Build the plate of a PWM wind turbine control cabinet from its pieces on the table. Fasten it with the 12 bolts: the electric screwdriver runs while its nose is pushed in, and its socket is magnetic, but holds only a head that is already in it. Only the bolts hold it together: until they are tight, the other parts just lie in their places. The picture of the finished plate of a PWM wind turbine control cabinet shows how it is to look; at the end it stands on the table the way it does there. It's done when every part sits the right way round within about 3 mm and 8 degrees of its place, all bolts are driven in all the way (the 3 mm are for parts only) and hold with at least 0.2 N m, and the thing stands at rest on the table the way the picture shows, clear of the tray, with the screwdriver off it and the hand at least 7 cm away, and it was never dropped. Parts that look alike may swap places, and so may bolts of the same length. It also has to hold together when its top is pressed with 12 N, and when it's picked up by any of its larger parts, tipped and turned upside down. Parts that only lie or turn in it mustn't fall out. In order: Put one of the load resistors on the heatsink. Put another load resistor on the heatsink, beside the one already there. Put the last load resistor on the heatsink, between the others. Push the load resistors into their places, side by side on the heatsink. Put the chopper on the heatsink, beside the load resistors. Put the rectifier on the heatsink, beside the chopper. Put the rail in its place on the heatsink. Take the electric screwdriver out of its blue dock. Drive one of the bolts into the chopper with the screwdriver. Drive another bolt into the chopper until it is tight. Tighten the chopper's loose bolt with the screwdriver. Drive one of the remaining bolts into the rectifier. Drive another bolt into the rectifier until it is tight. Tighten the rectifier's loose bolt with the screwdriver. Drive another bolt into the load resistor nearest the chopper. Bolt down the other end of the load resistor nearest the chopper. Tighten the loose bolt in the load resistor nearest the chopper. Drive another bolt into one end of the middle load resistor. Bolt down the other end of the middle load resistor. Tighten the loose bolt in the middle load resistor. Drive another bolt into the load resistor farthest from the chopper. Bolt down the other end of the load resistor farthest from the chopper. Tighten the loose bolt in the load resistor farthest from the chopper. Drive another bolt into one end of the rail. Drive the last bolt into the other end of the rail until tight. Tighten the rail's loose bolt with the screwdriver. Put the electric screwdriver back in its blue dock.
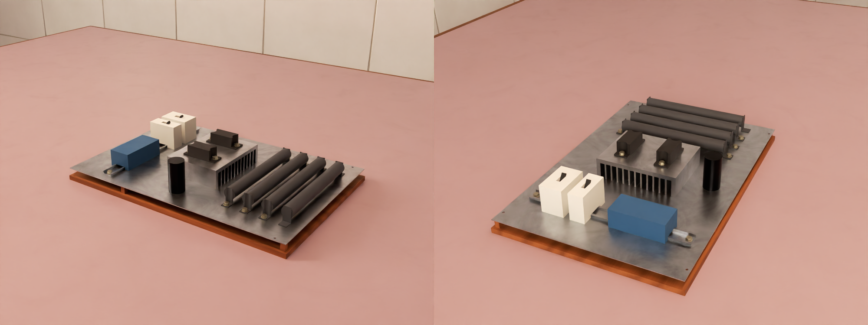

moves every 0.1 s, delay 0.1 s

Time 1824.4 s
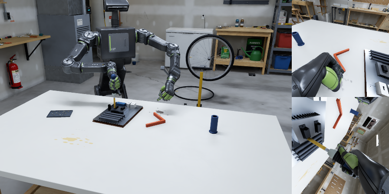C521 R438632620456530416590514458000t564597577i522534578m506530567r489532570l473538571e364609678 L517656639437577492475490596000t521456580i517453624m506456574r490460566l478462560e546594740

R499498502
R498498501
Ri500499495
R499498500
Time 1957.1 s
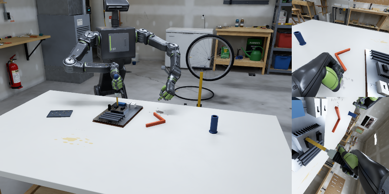C521 R442635628456530415590510457000t564597577i521532575m505529564r489529566l473538570e367607677 L519656641437577491474490596000t521456580i517453624m506456574r490460566l478462560e546594741

hold
hold
hold
hold
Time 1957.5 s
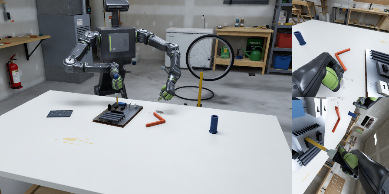C521 R442635628456530415590510457000t564597577i521532575m505529564r489529566l473538570e367607677 L519656641437577491474490596000t521456580i517453624m506456574r490460566l478462560e546594741

hold
hold
hold
hold
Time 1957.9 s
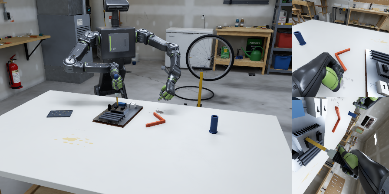C521 R442635628456530415590510457000t564597577i521532575m505529564r489529566l473538570e367607677 L519656641437577491474490596000t521456580i517453624m506456574r490460566l478462560e546594741

hold
hold
hold
R498502501
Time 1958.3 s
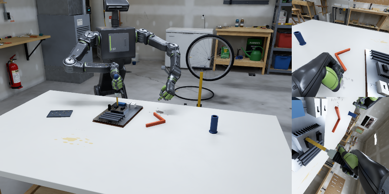C521 R442635628456530415590510457000t564597577i521532575m505529564r489529566l473538570e367607677 L519656641437577491474490596000t521456580i517453624m506456574r490460566l478462560e546594741

R499499502
R499495502
R500494503
R500493503
